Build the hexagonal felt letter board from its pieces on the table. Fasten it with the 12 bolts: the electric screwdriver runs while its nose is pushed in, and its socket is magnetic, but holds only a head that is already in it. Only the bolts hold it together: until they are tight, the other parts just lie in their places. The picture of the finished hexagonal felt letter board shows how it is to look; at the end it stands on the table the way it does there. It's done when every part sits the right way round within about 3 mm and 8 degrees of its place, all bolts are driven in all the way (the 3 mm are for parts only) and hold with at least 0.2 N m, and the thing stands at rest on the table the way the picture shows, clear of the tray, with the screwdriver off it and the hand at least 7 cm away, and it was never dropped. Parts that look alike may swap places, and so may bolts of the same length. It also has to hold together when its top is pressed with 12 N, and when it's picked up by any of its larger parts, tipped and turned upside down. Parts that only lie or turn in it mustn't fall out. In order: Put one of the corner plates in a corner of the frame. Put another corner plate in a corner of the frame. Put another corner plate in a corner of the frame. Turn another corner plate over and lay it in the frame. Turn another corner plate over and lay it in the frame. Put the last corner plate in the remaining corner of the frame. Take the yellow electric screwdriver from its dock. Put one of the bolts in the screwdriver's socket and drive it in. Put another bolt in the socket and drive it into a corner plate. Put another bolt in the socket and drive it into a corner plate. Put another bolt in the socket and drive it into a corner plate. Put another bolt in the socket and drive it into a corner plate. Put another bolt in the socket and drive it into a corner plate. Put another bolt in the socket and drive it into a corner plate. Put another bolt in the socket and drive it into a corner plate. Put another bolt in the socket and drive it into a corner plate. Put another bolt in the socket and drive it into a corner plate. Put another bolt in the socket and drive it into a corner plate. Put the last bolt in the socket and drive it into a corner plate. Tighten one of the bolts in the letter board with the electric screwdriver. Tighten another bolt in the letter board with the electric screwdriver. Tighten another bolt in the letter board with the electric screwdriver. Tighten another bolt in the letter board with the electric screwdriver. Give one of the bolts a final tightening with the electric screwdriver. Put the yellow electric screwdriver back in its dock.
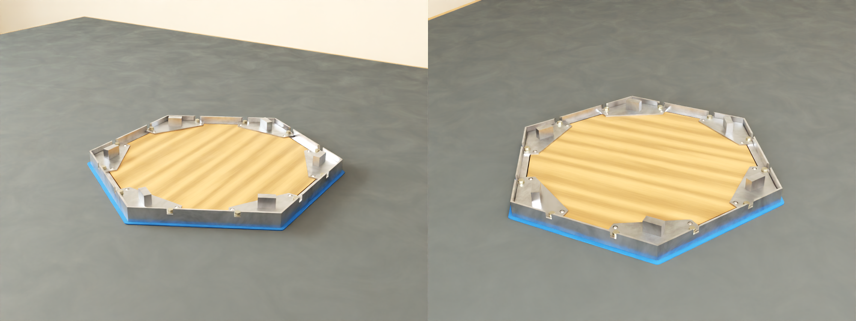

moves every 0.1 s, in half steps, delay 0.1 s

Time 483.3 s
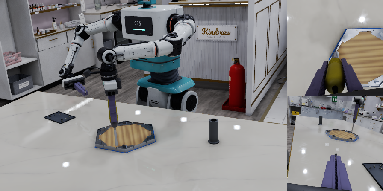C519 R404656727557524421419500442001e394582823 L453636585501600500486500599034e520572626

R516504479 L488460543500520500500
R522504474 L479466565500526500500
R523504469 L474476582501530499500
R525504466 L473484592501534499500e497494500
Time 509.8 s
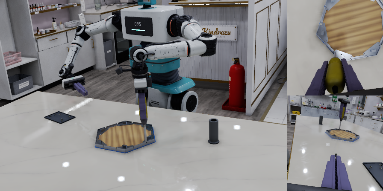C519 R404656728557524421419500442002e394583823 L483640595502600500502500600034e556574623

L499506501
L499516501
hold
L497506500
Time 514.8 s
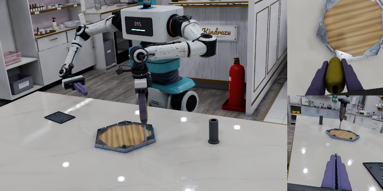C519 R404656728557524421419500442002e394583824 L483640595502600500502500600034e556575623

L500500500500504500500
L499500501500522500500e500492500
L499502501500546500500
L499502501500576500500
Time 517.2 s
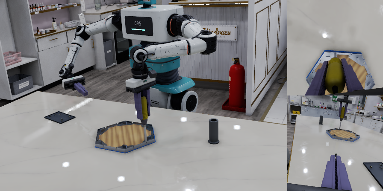C519 R404657728557524421419500441002e394583823 L490640598499600501421500439034e556572623

L499500501501608501500
L497500500501608501500e501494499
Re499500499 L497500500501608501500
L499500501501608501500
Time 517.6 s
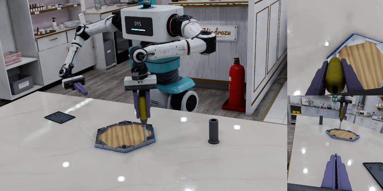C519 R404657728557524421419500441002e394584824 L488640595501600501401501516034e556572623

L500500500501606501500
L500500500501586501500
L499500501501560501500
L499500501500532500500
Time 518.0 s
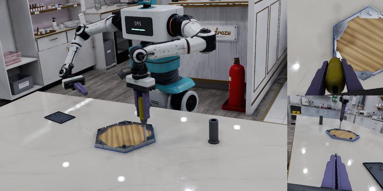C519 R404657728557524421419500442002e394583823 L486640594502600501439500579034e556570623

hold
L500500500501502501500
hold
hold
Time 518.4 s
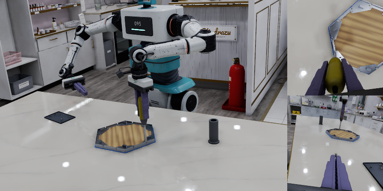C519 R404657728557524421419500442002e394583823 L485640594502600501451500587034e556571623

hold
L499504501
L500514503
L500516503
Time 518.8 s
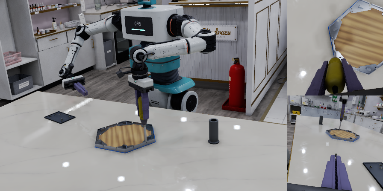C519 R404656728557524421419500442002e394583823 L485640594502600501451500587034e556571623

L500502500
L500492500
hold
hold
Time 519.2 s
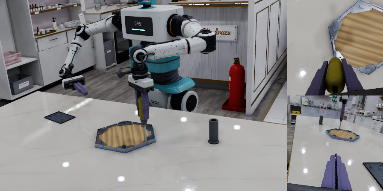C519 R404657728557524421419500442002e394583823 L485640594502600501450500587034e556571623

hold
hold
hold
L499500501500488500500
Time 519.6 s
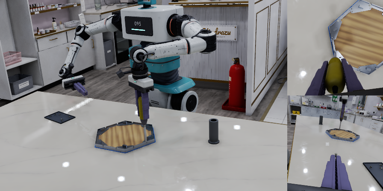C519 R404656728557524421419500442002e394583823 L485640594502600501451500587034e556571623

L499500501500466500500
L500500500501438501500
L500500500501412501500
L500500500501398501500
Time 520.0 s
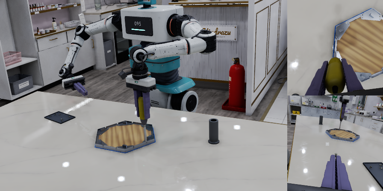C519 R404656728557524421419500442002e394583823 L487640594501600501424500565034e556571623

L500500500500394500500
L500500500500392500500e503498500
L501500501500392500500
L501500501501392501500
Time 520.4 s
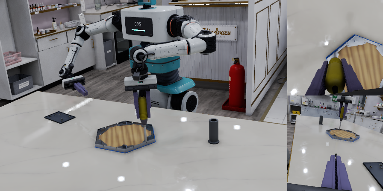C519 R404657728557524421419500442002e394583823 L489640596500600501400500490034e556572623

L501500501501392501500
L499500501500390500500
L499500501500390500500e500496500
L500498503501392501500
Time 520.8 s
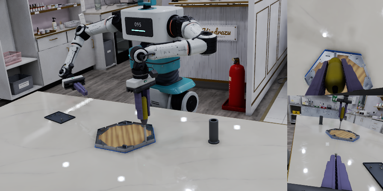C519 R404656728557524421419500442002e394583824 L490640600499600500440500420034e557573623

L500500503501392501500
L499500501501392501500
L499500501501392501500
L499500501501392501500e500498500
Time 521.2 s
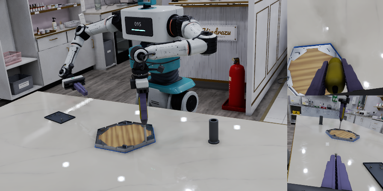C519 R404657728557524421419500442002e394583823 L488640602499600499517499402034e557573623

L499500501501392501500
L499500501501392501500
L497500503500392500500
L499500501500392500500
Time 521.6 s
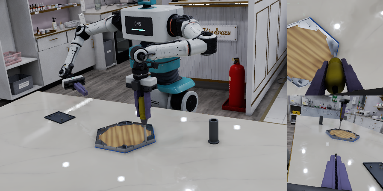C519 R404657728557524421419500442002e394583823 L484640602500600498584499446034e557573623

L499500501501392501500e500498500
L500500500500392503500
L499502501500392503500
L499502499501390501500
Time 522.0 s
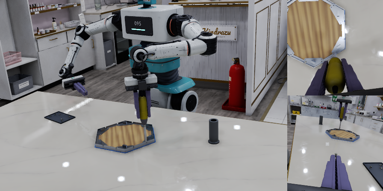C519 R404656728557524421419500442002e394583823 L482640600501600498597499524034e557573623

L499502499501390501500
L497502500501392501500e500498500
L497502500500392500500
L497502500500404500500
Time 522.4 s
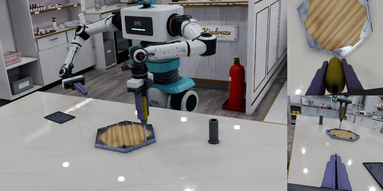C519 R404656728557524421419500442002e394583823 L482640597502600499548500588034e556574623

L500502500500426503500
L500502500500454503500
L499502501501480501500
hold
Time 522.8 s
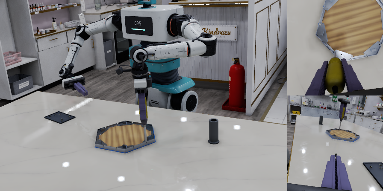C519 R404656728557524421419500442002e394583823 L483640595502600500502500600034e556575623

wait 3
L499500501
L499498501
L499494501
L500492500
L500490500
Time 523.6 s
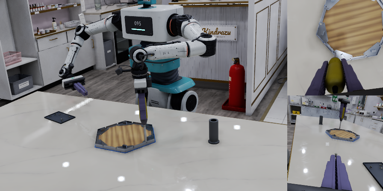C519 R404657728557524421419500442002e394583823 L483640595502600500502500600034e556575623

L500488500
L499488501
L500490500
L500492500
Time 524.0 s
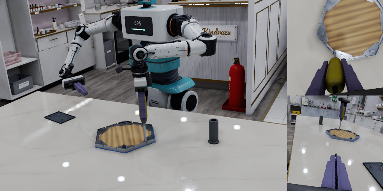C519 R404656728557524421419500442002e394583823 L483639595502600501502499600034e556574623

hold
hold
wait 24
R503502497 L500490500500502500500
R505502491 L500478503500504500500
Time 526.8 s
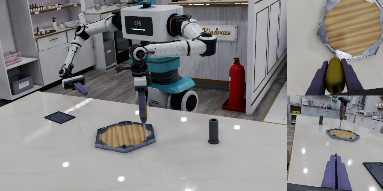C519 R404657728557524421419500442002e394583823 L483638595502600501502499600034e556574623

R511502485 L492466514500510500500
R513502482 L480458531500516500500
R519502477 L466464555500522500500e480486495
R521504471 L454476574500526500500
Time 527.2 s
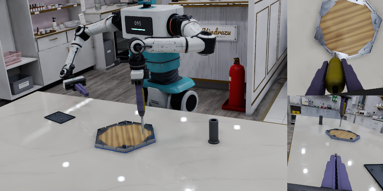C519 R406657725557524421419500442002e394584822 L480631600502600500511500599034e555572623

R524504468 L450484584500528500500
R527504465 L447486584500530500500
R527504462 L444486585500532500500
R525504461 L443484586500534500500e441494500
